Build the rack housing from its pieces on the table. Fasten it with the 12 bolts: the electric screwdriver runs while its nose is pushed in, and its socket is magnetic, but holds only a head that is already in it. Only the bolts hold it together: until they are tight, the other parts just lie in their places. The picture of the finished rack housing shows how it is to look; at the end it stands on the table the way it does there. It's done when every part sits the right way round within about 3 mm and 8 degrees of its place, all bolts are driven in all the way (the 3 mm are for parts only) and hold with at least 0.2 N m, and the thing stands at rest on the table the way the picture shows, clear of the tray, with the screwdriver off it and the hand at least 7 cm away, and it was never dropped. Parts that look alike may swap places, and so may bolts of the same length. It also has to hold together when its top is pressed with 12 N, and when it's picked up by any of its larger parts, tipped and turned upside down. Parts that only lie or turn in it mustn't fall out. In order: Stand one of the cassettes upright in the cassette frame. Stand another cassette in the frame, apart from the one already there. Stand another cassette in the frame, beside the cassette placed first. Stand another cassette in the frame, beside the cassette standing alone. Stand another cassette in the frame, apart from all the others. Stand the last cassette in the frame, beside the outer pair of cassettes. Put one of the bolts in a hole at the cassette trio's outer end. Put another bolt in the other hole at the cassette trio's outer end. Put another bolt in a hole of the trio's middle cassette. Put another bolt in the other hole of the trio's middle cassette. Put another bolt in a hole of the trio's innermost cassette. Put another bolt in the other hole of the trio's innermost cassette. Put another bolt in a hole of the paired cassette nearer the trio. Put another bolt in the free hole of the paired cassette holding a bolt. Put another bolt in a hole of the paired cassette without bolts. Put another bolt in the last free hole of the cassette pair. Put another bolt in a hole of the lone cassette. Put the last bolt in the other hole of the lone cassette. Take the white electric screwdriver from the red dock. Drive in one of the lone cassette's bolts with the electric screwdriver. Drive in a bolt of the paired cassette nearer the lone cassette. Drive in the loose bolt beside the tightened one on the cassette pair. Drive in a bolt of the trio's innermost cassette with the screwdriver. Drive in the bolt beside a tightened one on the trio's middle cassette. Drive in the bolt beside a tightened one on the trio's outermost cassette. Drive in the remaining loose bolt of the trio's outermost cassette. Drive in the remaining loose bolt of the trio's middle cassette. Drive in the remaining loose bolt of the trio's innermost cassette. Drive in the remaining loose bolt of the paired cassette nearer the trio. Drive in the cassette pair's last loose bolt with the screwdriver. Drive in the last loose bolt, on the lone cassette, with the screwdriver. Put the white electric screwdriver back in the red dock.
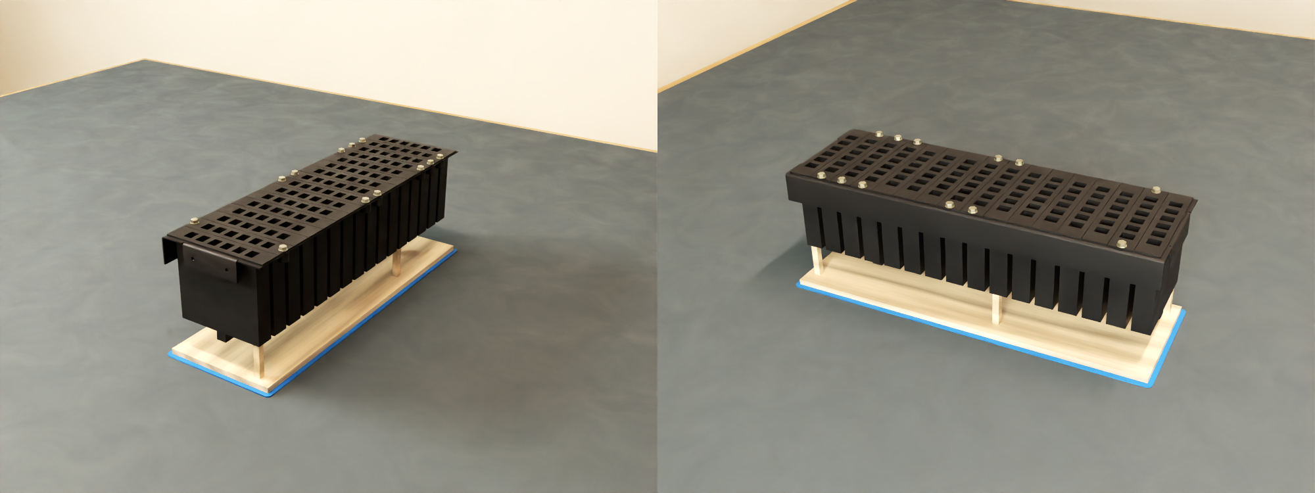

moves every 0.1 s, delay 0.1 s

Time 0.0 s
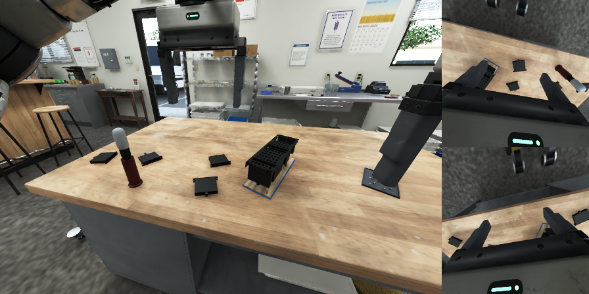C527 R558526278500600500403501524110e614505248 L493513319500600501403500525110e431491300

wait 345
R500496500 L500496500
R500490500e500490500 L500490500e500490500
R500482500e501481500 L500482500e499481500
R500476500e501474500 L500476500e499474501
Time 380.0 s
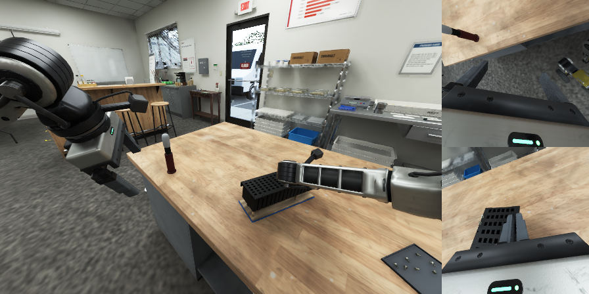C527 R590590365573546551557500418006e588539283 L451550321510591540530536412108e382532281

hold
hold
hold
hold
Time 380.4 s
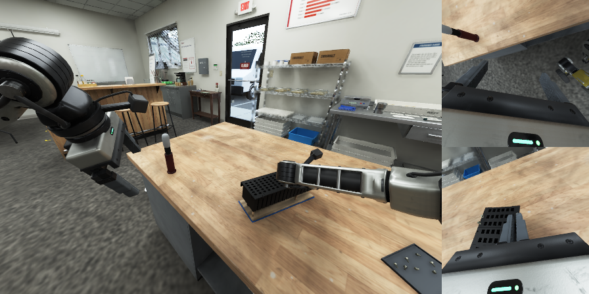C527 R590590366573546550557500418006e588539283 L451550321510591540530536412108e382532281

hold
hold
hold
hold
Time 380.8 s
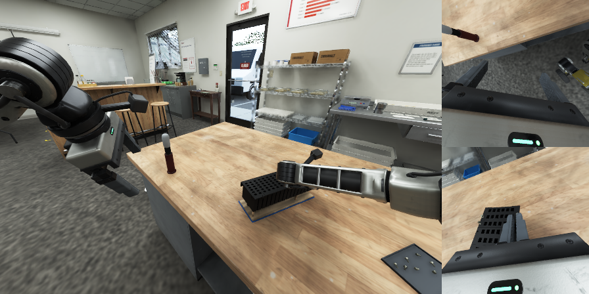C527 R590590366573546550557500418006e588539283 L451550321510591540530536412108e382532281

hold
hold
hold
hold
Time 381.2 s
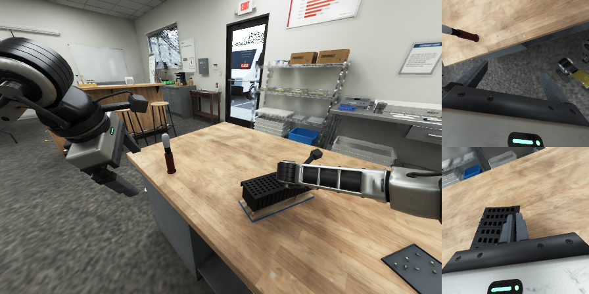C527 R590590366573546550557500418006e588539283 L451550321510591540530536412108e382532281

hold
hold
hold
hold
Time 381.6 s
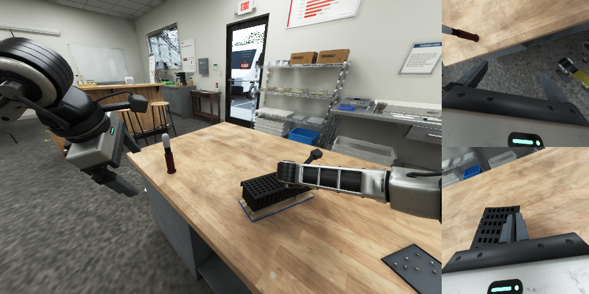C527 R590590366573546550557500418006e588539283 L451550321510591540530536412108e382532281

hold
hold
hold
hold
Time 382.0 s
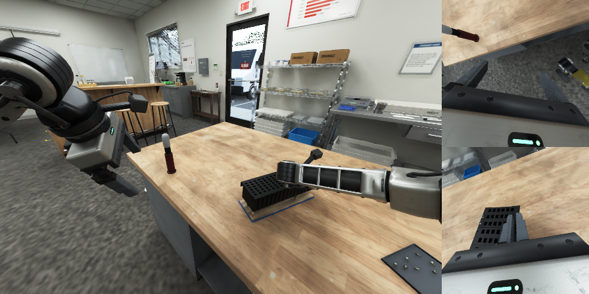C527 R590590366573546550557500418006e588539283 L451550321510591540530536412108e382532281

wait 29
R500501500500500500514
R500501500500500500508
hold
hold
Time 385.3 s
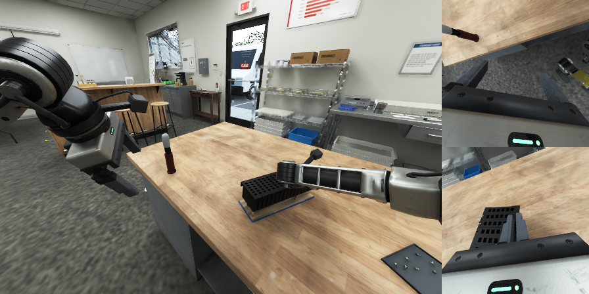C527 R590590366573546550557500418006e588539283 L451550321510591540530536412108e382532281

hold
hold
hold
R499498500e499495501
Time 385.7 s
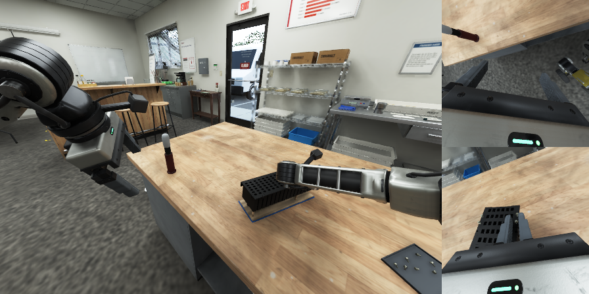C527 R590590366573546550557500418014e588539283 L451550321510591540530536412108e382532281

R499496499500500500505
R499494496499500501500
R501495491496501502500
R505498484492502503500
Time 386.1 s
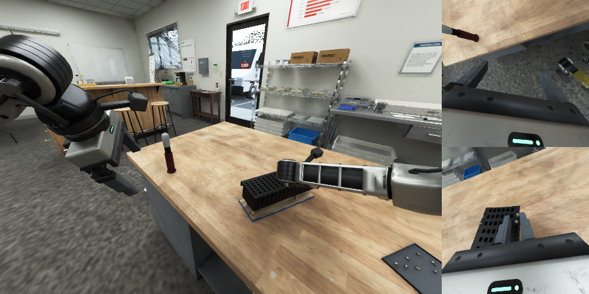C527 R589588365573547550557500418019e588537283 L451550321510591540530536412108e383532281

R510502477487503506500
R518507469482503509500
R524512462479503511503
R529517457477502514500
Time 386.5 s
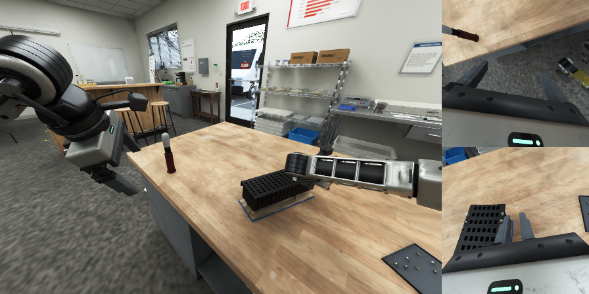C527 R593589355570561538554490417019e595534279 L451550321510591540530536412108e383532281

R531520455477501517500
R531521454479500519500
R530521454482499520500
R529520456485498521500
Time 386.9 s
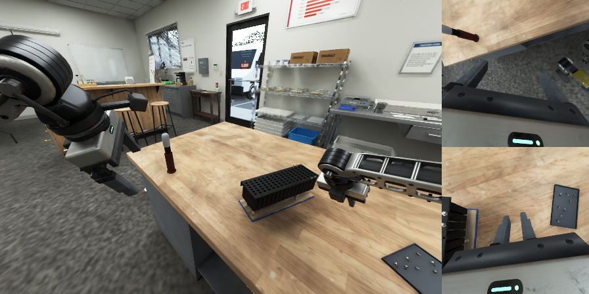C527 R606597337553584514558477422022e609534267 L451550321510591540530536412108e382532281

R528520458488497522505
R528520459491496522500e524505459
R527519460494496521500 Le500501501
R523518465497497519497
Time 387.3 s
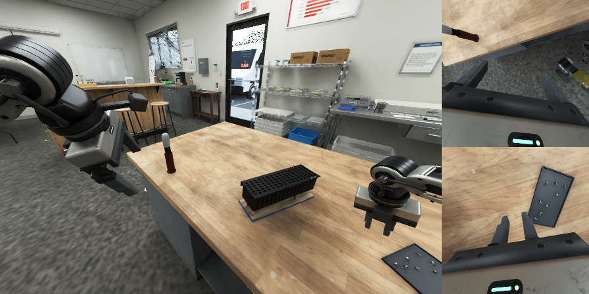C527 R618606319524597499568483429027e621537251 L451550321510591540530536412108e382532281

R518516473499497516500
R513512481500497511500
R509509487500498507500
R505505493500499504500
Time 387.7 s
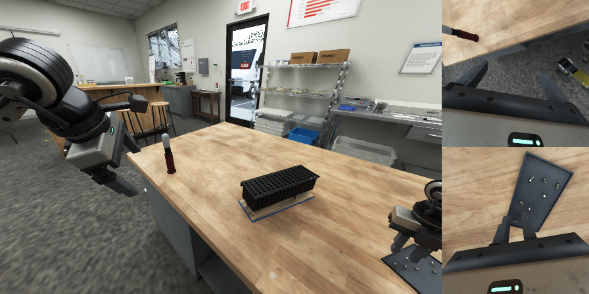C527 R626613307500600498574498432024e626540238 L451550321510591540530536412108e383532281

R502503497
hold
R500501500
hold
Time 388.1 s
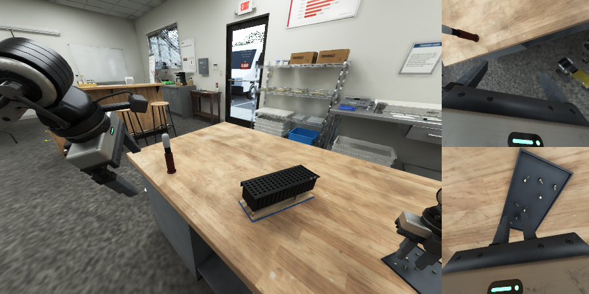C527 R628614305497600498574501433024e626541236 L451550321510591540530536412108e383532281

hold
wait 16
R500500500500500500503
R500501500
R500502500500499500489
